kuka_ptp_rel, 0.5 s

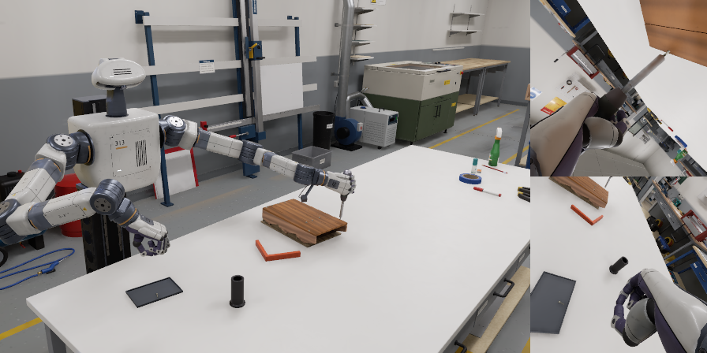R joints 60 50 -46 94 87 -77 -26, 580 -229 182, 1 -1 -100, 50 87 0, 0, tips 18 41 106, 19 53 107, 6 43 70, -10 41 62, -21 40 56. L joints 55 56 -54 72 -5 -61 -14, 670 647 196, 4 99 -12, -97 7 23, 0, tips 35 -64 103, 20 -39 66, 5 -37 66, -9 -32 64, -21 -30 63. Torso joints 634. Base. Camera 1545 -863 815, -63 71 -33, 74 67 3

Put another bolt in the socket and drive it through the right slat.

R: PTP_REL {A1 0.19, A2 -0.03, A3 0.04, A4 -0.02, A5 0.06, A6 -0.18, A7 0.08}
L: PTP_REL {A1 1.21, A2 0.56, A3 -2.82, A4 -0.04, A5 0.60, A6 0.01, A7 1.65}
SET_torso({t1 -1.7})
